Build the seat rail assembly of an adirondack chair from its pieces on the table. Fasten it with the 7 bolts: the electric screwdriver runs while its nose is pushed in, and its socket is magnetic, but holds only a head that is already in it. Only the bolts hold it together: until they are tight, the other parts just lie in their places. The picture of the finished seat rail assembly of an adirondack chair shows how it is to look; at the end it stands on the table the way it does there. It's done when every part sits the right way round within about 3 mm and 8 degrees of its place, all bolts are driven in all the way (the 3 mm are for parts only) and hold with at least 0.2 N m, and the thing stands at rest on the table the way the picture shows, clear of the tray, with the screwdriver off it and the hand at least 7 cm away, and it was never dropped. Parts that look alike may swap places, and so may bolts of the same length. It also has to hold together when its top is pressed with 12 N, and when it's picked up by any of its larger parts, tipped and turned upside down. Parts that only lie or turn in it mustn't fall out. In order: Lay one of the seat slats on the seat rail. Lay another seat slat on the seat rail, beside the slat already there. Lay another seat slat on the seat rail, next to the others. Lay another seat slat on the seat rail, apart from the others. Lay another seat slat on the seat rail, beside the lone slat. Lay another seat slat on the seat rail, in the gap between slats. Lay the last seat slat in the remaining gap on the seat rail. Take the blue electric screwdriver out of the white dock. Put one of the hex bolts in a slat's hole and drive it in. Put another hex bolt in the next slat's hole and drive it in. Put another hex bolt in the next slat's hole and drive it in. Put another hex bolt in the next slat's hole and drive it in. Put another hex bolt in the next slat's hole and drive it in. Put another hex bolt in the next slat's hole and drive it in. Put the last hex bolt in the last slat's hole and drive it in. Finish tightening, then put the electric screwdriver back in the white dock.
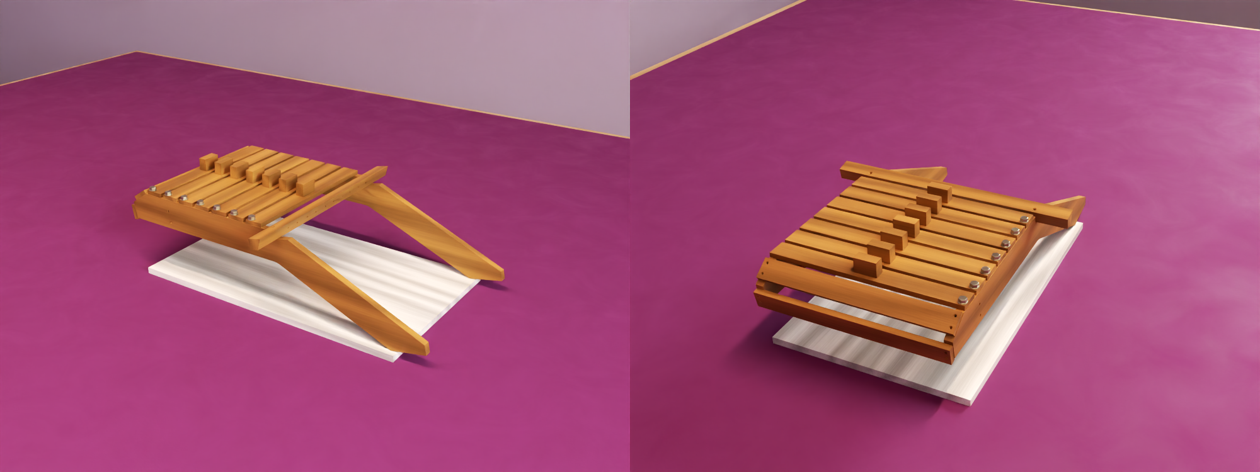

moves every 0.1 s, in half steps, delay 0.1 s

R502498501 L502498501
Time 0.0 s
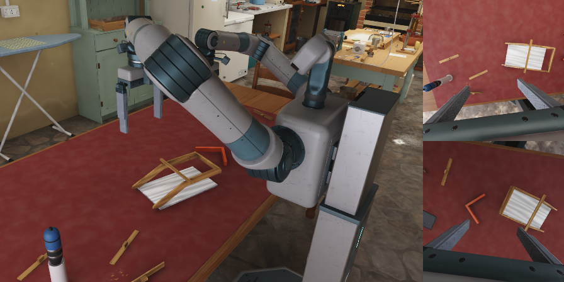C528 R499642596500600500444500417128e559592654 L456618496500600500556500583128e489550418

hold
hold
L504498500
hold
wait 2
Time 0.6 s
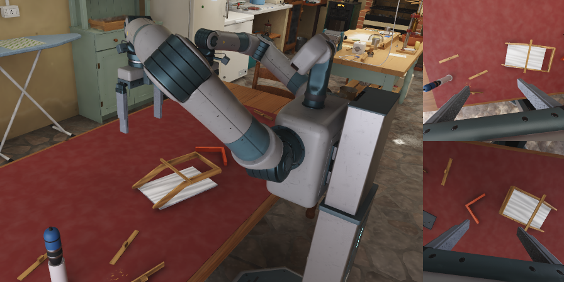C528 R499642596500600500444500417128e558592654 L456618496500600500556500583128e489550418

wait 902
R506500502500500500497
R513506516500506500507
R525512534500514500495
R542522561499524502500
R556528584499532502494
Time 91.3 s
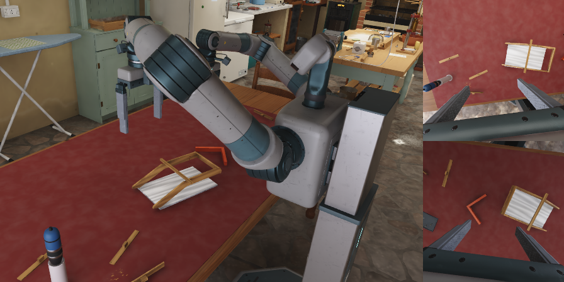C528 R501644599500600500441500420120e560593655 L456618496500600500556500583128e489550418

R565534599500538500500
R567538604500542500494e601532553
R567540608500544500500
R566542612500544500494
R571540614500544500500
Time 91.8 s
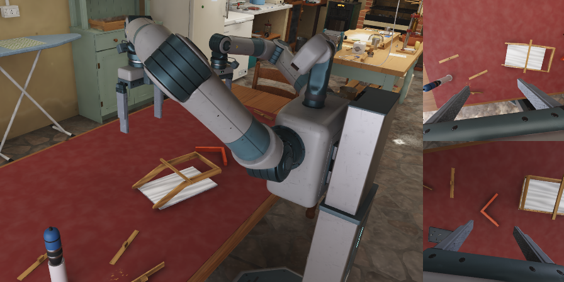C528 R513651620499600500421499439101e579599666 L456618496500600500556500583128e489550418

R575540616501544498494e616536533
R576538614501544498500
R575534612501544498494
R572534613502544501500
R572536613502544501494
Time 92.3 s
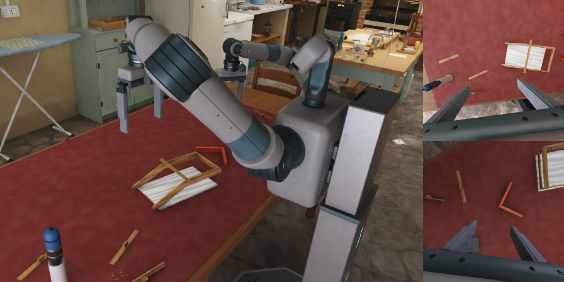C528 R528659643500600499406500467089e603607673 L456618496500600500556500583128e488550418

R572538613502542501500e598530504
R574540609501542498494
R574538607501544498500
R574538609501544498494
R569538609502544501500
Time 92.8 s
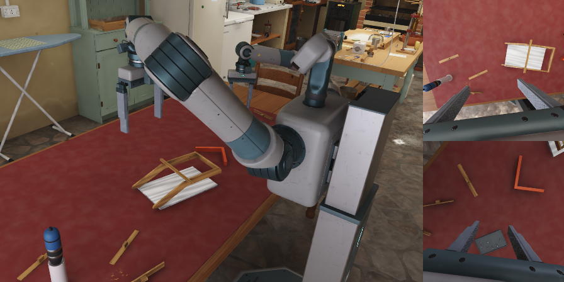C528 R542668666500600499400500497071e624614674 L456618497500600500556500583128e488550418

R565540610502544501494
R566542612502544501500
R567542615503544499494
R571544616503544499500
R572544617503544499494
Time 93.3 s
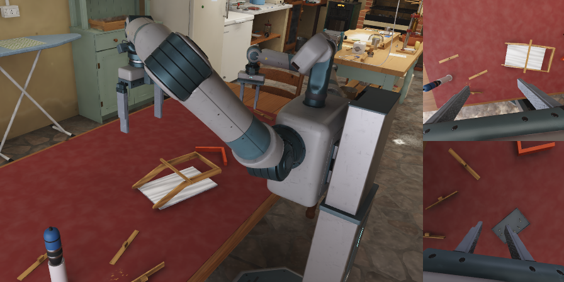C528 R556676689500600499404500528059e637619672 L456618497500600500556500583128e488550418

R573542615503544499500
R574540613502542501494e522506494
R572538613502542501500 Le500504504
R573538611502542501494e505504498
R570540607503542499500
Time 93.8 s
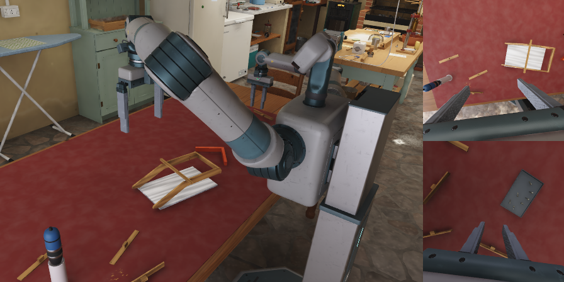C528 R571685713500600499417500556041e644622670 L456618497500600500556500583128e488550418

R566540601503540499497
R554548588503536499500
R544556571503530499500
R530558547503520499500
R517554527504512500500
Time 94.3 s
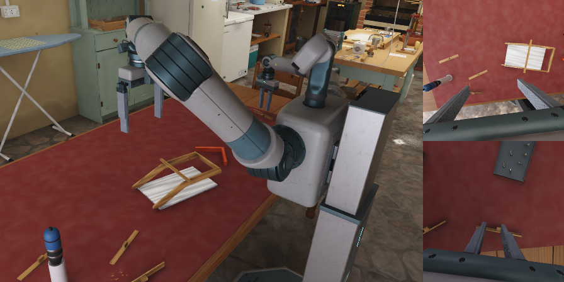C528 R583696732500600499434501575038e642624671 L456618497500600500556500583128e488550418

R508538512
R503520503502502501500
R500504500
hold
hold
hold
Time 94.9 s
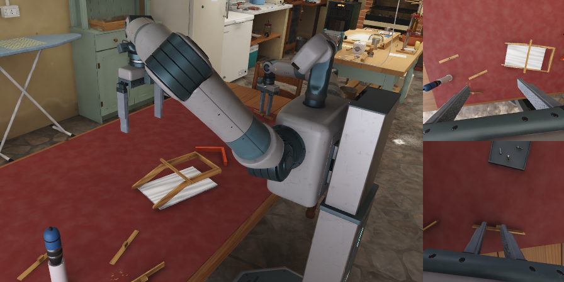C528 R585702734500600500437500578038e641626671 L456618497500600500556500583128e488550418

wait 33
R490500502
R478504510
R476514516
R485524515
R499522513502498501500
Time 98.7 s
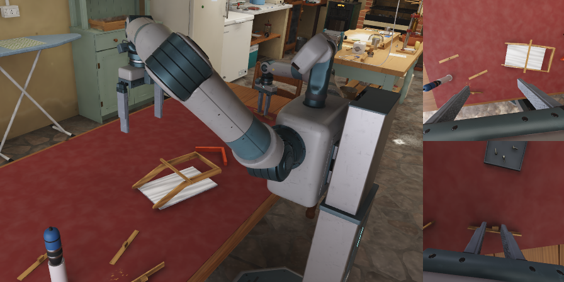C528 R582704736500600500437500578038e637627672 L456618497500600500556500583128e488550418

R510512513
R516502513
R521498513
R522498514
R521500513
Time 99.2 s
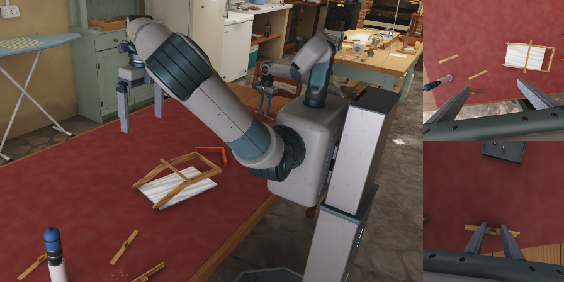C528 R584707739500600500436500577038e635628673 L456618497500600500556500583128e488550418

R516498509
R509498504
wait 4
R501496498
hold
hold
hold
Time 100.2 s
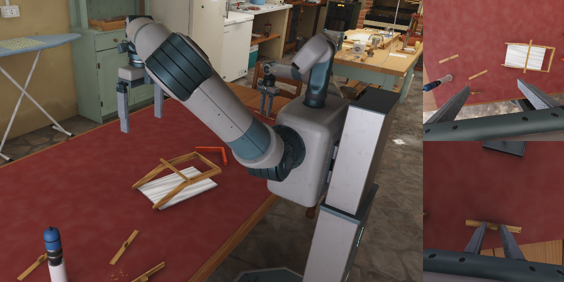C528 R586707741500600500436499577038e636628672 L456618497500600500556500583128e488550418

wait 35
R501500498
R501502498
hold
R501500498
R501498498500502500500
R501498498500502500472
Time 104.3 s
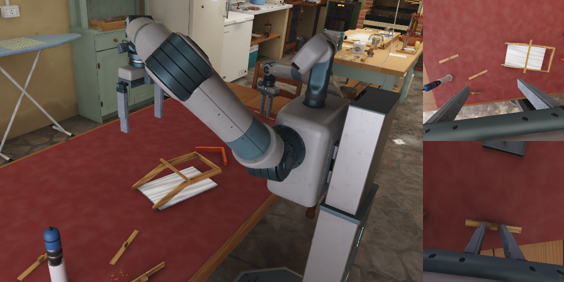C528 R586707741500600500436500577038e635628673 L456618497500600500556500583128e488550418

hold
hold
hold
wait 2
R499486497
R496464494
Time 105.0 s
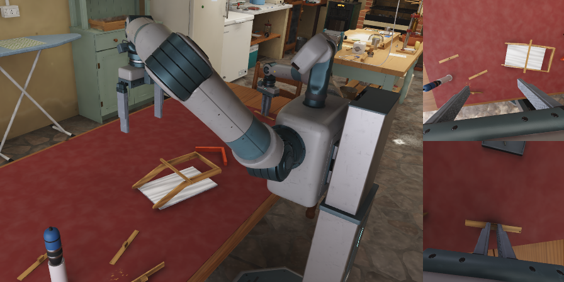C528 R586708741500600500437500578017e635628673 L456618497500600500556500583128e488550418

R488442478
R478428449
R467430419
R456444393
R447460378498498499500e534484491
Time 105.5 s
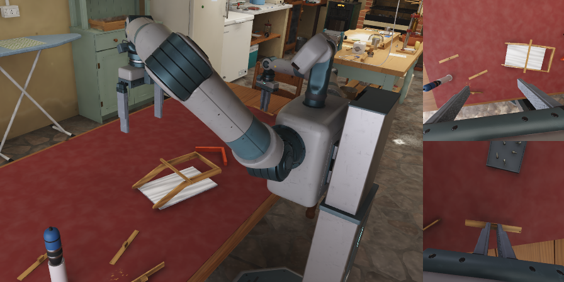C528 R582697733500600501437499578017e640625672 L456618497500600500556500583128e488550418

R440472369 Le498502504
R438480368e512490496
R437486372 Le498506504
R438486374e490492502
R438486374
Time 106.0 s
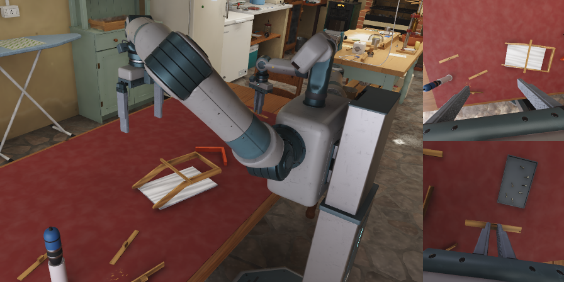C528 R570692708500600501436499577017e646623670 L456618497500600500556500583128e488550418

R437480372
R440478369
R441480367
R441484367e454490511
R438488368 Le500506504
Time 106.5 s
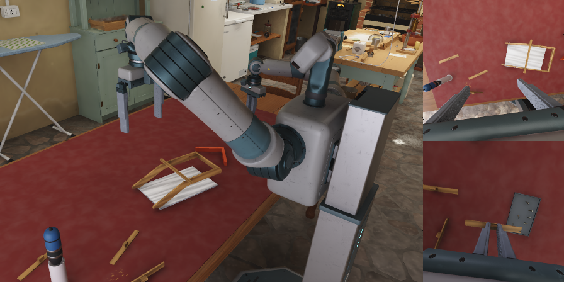C528 R557688682500600501436499577017e642623671 L456618497500600500556500583128e488550418

R436488369e429484514
R435486371
R437484372
R439484372
R440486375
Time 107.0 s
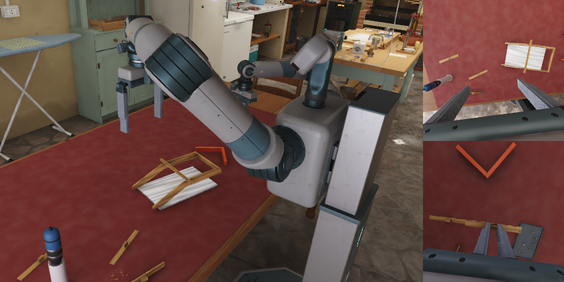C528 R544686656500600501437500577017e628620674 L456618497500600500556500583128e488550418

R440486375e391482502
R440488373
R439488372
R437486372
R437484372
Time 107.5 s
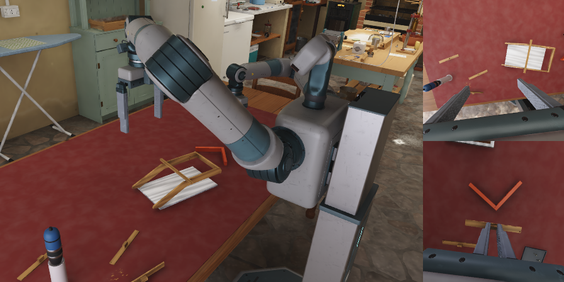C528 R531683631501600501436500577017e606617674 L456618497500600500556500583128e489551418

R439484370e363476469
R441482371
R443482372
R443482372
R441482371
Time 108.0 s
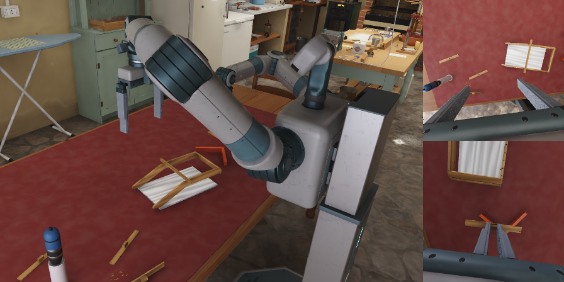C528 R518680605501600501437500577017e578612668 L456618496500600500556500583128e489551418

R441484371e370478428
R446490375
R452496382
R458506398
R466516421
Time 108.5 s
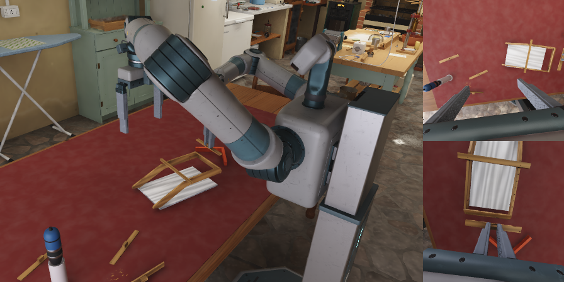C528 R506678579501600501437500577017e551608653 L456618496500600500556500583128e489550418

R476528449
R488532471
hold
hold
R503502499
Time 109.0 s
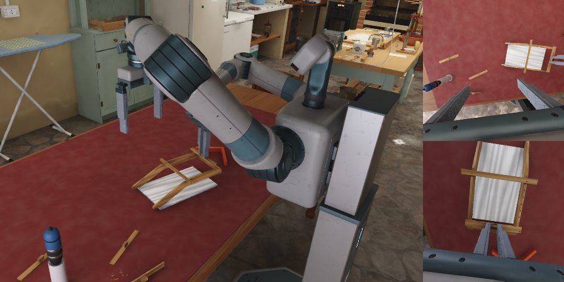C528 R502683571501600501437500577017e541611645 L456618496500600500556500583128e489550418

R502500501500498500500
hold
hold
hold
hold
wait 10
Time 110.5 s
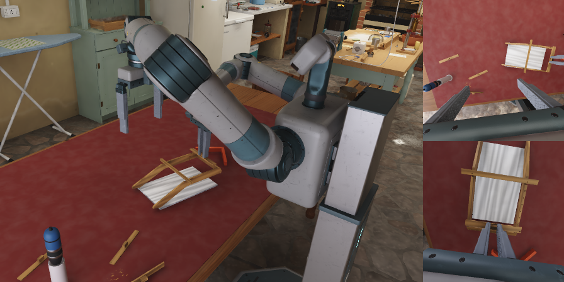C528 R502683571501600501436500577017e541611645 L456618496500600500556500583128e489550418

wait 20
R506508500
R510518502
R512524503
R510524502
hold
R504508500
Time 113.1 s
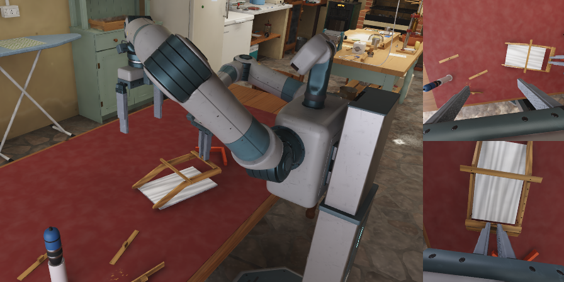C528 R503687571501600501436500577017e541613646 L456618496500600500556500583128e489550418

hold
hold
hold
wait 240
R502500501500500500515
R502500501500500500510
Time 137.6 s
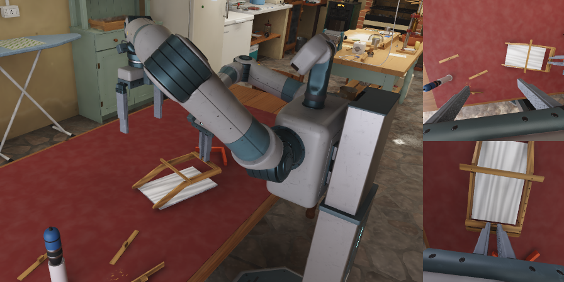C528 R503688571500600500436500577017e541614646 L456618496500600500556500583128e489550418

R502500501
hold
R504496502
R502488501
R502480501
R500474500
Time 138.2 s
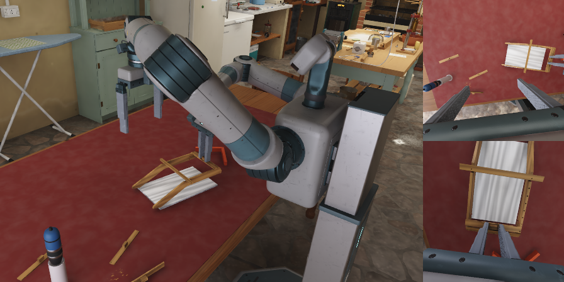C528 R503687571501600500436500577027e541614646 L456618496500600500556500583128e489550418

R502476501
hold
hold
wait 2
R503498499
hold
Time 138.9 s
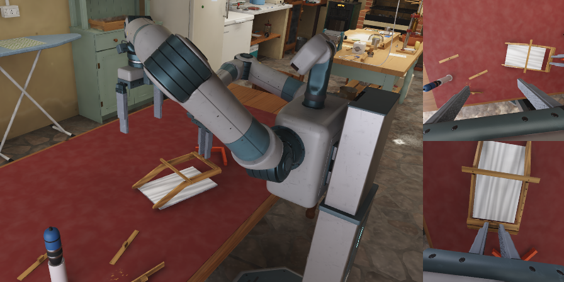C528 R503684571501600501436500577027e542612646 L456618496500600500556500583128e489550418

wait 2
R502496501e500492500 L502496501
R502488501 L502488501
R502476501 L504476502e496478505
R502464501 L504462500e498466504
R502448501e500450500 L504448502e497448503
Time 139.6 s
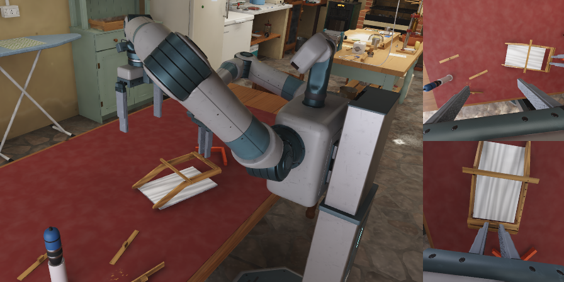C528 R503683571501600500436500577027e542610646 L456616496500600500556500583128e488549418

R504436502e500438500 L504436500e497436503
R504426502e500428500 L504426502e496426505
R503418499e500420500 L502416501e494416504
R503410499e498414499 L502410501e492406503
R503406499e497410501 L503406499e489398500
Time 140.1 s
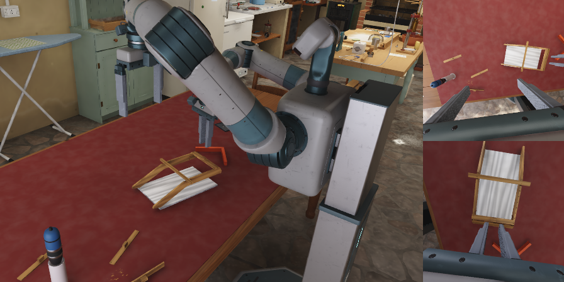C528 R503670571500600501436500577027e542597646 L456604496500600500556500583128e489537418

R502404501e497408503 L504404500e486392498
R504406502e495408502 L504406500e483388495
R504410502e494412504 L504408502e477386493
R504418502e491418505 L504416500e472386490
R502426501e489428506 L504426500e468390489
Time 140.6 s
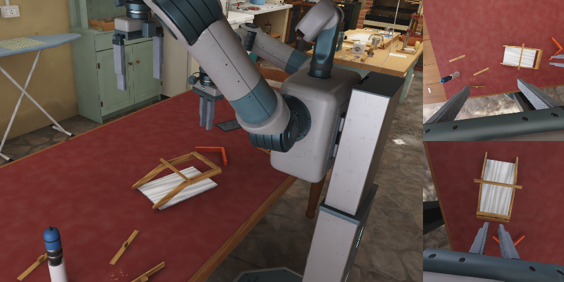C528 R503651571501600501436500577027e543578645 L456585496500600500556500583128e492522420

R502438501e488438508 L504438500e467398486
R502450501e488450508 L504450502e465408485
R504464502e488464508 L504464502e463422485
Re488480508 Le464440487
L504490500e468456489
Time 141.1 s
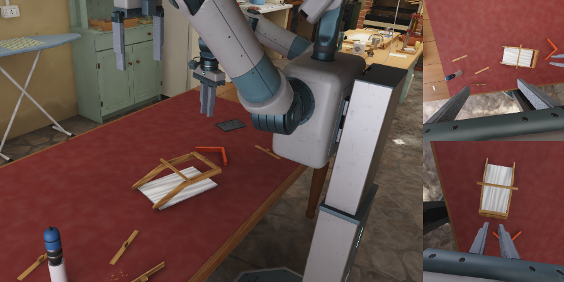C528 R503638571501600501436500577027e543566645 L456572496500600500556500583128e492509420

Le475470492
Re495504502
R503498499
hold
hold
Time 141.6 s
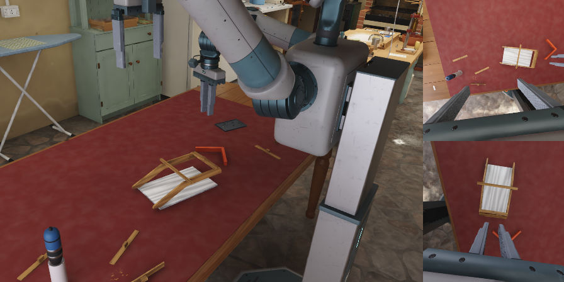C528 R503638571501600500436500577027e542564646 L456572496500600500556500583128e489504418

hold
hold
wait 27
R509502504
R522512516
R541526530500500500505
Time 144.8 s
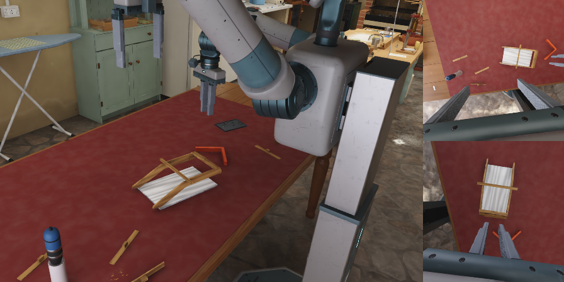C528 R503638571501600501436500577027e542565646 L456571496500600500556500583128e489504418

R564544549
R582556563
R592566571
R595566573e596546566
R594564570
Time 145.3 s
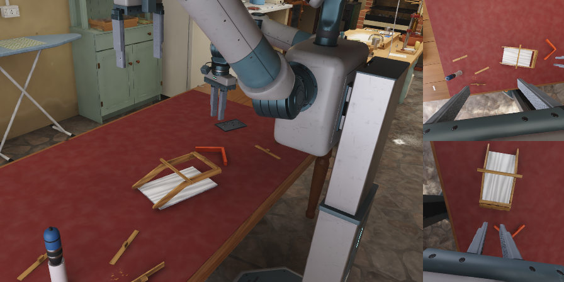C528 R515646581500600501436500577032e553571656 L456571496500600500556500583128e489504418

R594564572500500500500
R595566574
R595568579500500500504e630544552
R599570579 Le494492504
R599570579
